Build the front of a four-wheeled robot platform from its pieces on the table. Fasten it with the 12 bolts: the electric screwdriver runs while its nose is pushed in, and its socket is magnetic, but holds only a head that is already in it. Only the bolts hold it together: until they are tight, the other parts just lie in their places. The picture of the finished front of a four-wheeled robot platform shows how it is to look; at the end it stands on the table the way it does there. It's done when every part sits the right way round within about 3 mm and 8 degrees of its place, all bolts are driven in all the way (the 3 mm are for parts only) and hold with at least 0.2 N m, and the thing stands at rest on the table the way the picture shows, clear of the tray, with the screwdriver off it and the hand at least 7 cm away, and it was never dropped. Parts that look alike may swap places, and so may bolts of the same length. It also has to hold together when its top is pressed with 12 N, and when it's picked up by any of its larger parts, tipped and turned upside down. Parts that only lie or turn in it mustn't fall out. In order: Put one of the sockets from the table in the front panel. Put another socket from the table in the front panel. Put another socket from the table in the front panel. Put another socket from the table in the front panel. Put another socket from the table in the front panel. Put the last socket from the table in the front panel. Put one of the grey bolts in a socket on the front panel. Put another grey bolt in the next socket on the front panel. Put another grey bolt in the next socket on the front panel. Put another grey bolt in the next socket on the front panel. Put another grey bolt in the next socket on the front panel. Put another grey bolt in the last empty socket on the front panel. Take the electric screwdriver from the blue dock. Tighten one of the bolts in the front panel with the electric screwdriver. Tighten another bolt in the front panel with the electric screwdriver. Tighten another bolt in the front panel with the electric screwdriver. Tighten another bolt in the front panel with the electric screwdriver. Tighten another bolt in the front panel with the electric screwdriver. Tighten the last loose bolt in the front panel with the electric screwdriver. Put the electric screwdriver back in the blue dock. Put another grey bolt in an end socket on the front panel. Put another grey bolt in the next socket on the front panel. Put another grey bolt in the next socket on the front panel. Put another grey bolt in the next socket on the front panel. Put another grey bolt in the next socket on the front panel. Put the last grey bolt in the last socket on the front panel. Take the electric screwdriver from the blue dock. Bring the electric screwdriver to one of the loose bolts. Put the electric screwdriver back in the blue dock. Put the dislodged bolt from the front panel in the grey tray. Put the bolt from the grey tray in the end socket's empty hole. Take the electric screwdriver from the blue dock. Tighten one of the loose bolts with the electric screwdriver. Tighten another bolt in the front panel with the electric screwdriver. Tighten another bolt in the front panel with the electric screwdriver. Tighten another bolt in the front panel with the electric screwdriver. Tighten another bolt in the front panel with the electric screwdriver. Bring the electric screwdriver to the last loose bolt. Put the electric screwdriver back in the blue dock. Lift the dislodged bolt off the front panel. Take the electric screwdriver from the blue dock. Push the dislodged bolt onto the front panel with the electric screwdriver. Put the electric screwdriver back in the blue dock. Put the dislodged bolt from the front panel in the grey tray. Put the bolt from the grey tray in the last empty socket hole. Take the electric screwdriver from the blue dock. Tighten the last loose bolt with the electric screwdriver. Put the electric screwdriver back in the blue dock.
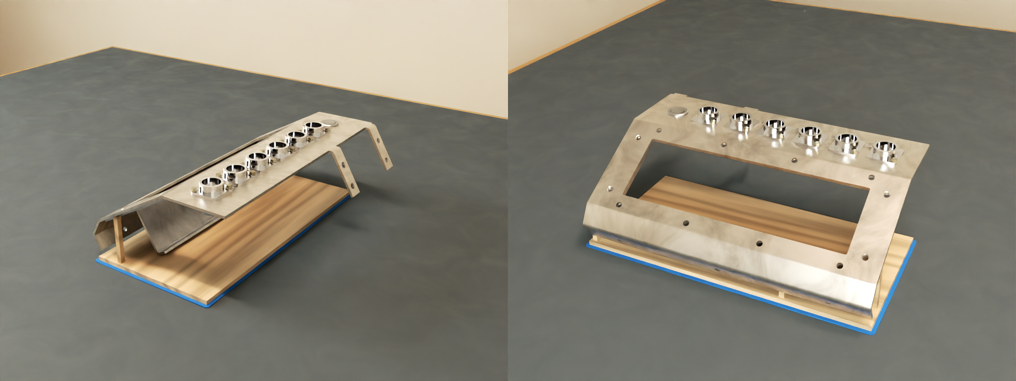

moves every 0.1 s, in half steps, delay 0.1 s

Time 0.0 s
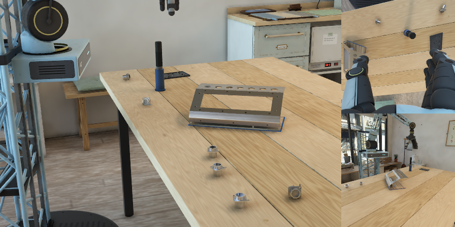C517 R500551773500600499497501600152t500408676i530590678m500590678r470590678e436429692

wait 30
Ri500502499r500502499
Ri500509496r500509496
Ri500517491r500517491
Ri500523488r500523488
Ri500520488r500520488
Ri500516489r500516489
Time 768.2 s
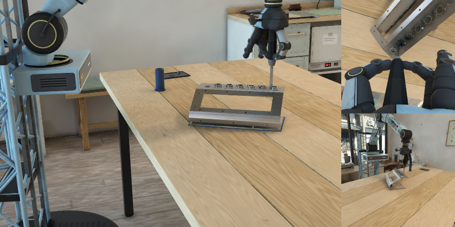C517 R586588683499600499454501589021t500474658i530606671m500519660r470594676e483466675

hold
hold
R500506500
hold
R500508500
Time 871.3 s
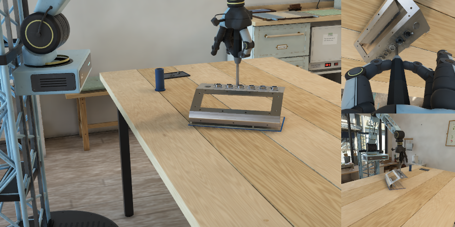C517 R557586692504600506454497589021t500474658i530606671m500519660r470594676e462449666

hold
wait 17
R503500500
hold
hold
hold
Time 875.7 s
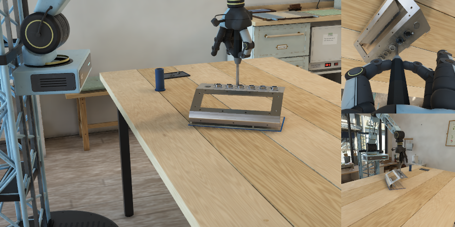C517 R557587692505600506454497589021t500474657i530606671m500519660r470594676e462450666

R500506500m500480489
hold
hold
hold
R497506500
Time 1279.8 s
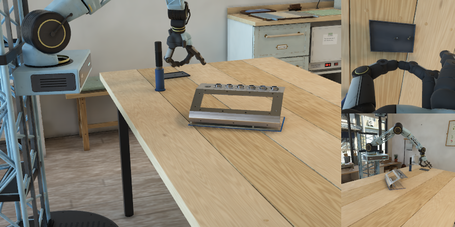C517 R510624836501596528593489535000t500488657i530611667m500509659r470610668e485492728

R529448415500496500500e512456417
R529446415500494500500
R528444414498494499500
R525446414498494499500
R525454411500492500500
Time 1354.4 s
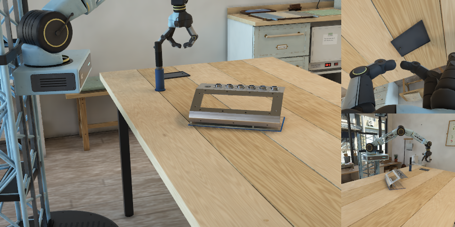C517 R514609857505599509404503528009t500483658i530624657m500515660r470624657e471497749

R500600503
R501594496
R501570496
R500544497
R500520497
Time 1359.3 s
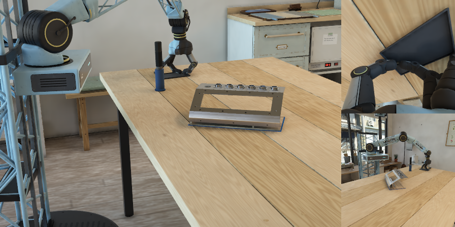C517 R513639859504599511404501528005t500485658i530626656m500513660r470624657e475514756

Ri500496504
Rt500504500i500498502m500496500
Rt500505500i500499501m500495500
Rm500495500
Rt500500499m500499499
Rt500501499i500497503m500497498r500497503
Ri500495504r500494505
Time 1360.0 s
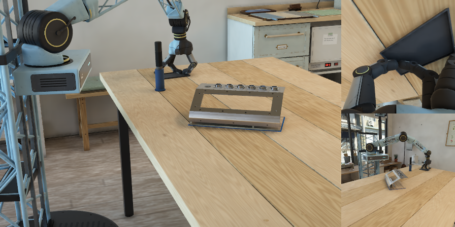C517 R513639859504599511404501528000t500488659i530626656m500510661r470624657e475514756

Rt500502499i500494505
Ri500494505
Ri500493506r500496503
Ri500493506r500496503
hold
Ri500493506
hold
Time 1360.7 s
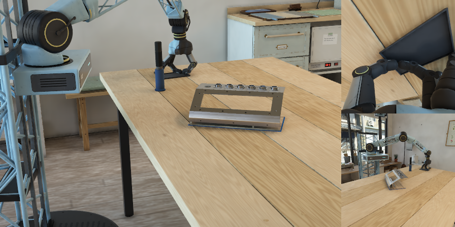C517 R513639859504599511404501528000t500487658i530624657m500510660r470615665e475515756

R498502499r500499501
R497498497i500493506
R494498495501500498500i500493506
R491500495i500492506
R490502494500498500500
R490504494500498500500i500494505
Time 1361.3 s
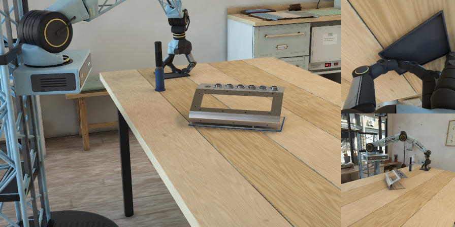C517 R511638858503599511404500529000t500487658i530620661m500510660r470614666e475513755

R494506495500498500500i500494504
R495506496i500496503m500498499
Rt500501500i500499501m500499500
Rt500499500i500501499m500501500
R498506499
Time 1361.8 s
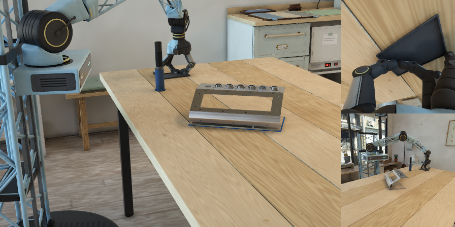C517 R510639857501599511404498528000t500487658i530619661m500510660r470614666e476513754

Rt500498500m500501500
Rt500498500i500499501m500502500
Rt500497500i500498502m500503500
Rt500497500m500504500
Ri500496503
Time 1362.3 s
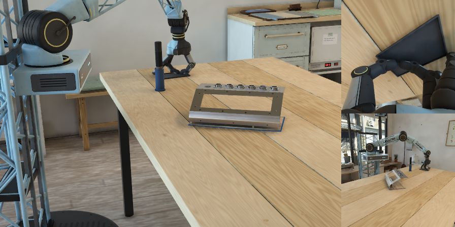C517 R510639857502599511404498528004t500485658i530622659m500513660r470614666e476513754

hold
Ri500496504
R500500500i500495504
R500498500
R500492500i500498501
R500488500i500496503
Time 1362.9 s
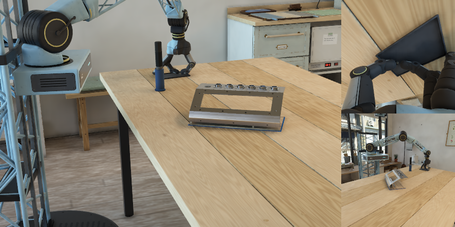C517 R510639857502599511404498527008t500483658i530620661m500515660r470614666e476513754

R500488500
Ri500502499r500504497
Ri500505496r500507494
Ri500506495r500508493
Ri500504496r500507494
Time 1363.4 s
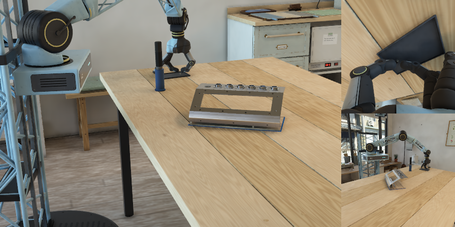C517 R510637857502599511404499528009t500483658i530620661m500515660r470617663e475511754

Ri500503497
hold
Rr500501499
hold
R502494510i500501500
R505486522500496500500
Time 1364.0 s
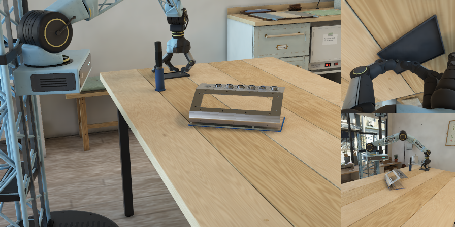C517 R510637858503599511404499528009t500483658i530624657m500515660r470624657e475511754

R508482538500492500500
R511484549500490500500
R510488545500492500500
R506492531
R503494515
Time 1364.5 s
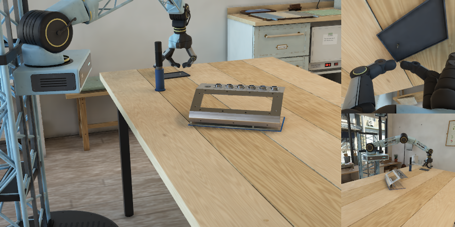C517 R512633868501599511402499521009t500483658i530625657m500515660r470624657e474519759

hold
hold
hold
hold
hold
hold
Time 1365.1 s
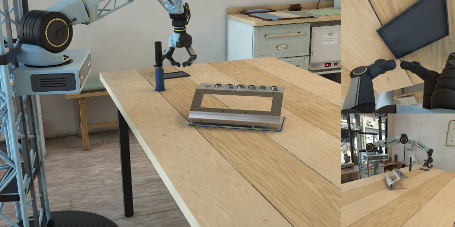C517 R513633869502599511402499521009t500483658i530625657m500515660r470624657e473521761

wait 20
R499502489
R495506475500502500500
R492508460500508500500
R490510450500512500500
R490508455500510500500
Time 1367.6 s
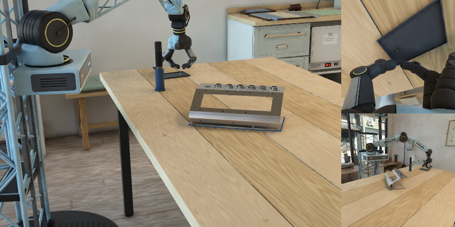C517 R511634863503599511403500525009t500483658i530625657m500515660r470624657e474516758

R493506468
R494504485
R498500496
hold
hold
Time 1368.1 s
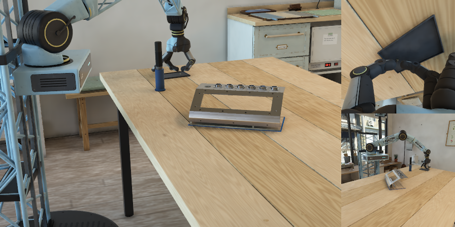C517 R510636857503599511404500528009t500483658i530625657m500515660r470624657e475510754

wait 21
Rt500501500m500499500
R500506500t500502499i500499501m500498499r500499501
R501514498i500497503m500497499r500496504
R501516498t500501500i500499500m500499500r500501500
R501514498i500501499
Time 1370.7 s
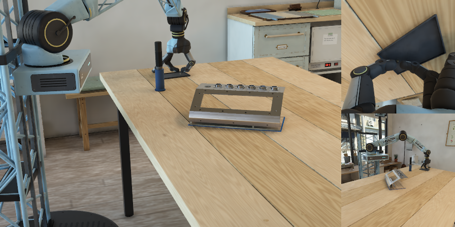C517 R510638857503599511404500528005t500484658i530623658m500513660r470623659e475511754

R500510500i500502498
hold
R498504499
hold
hold
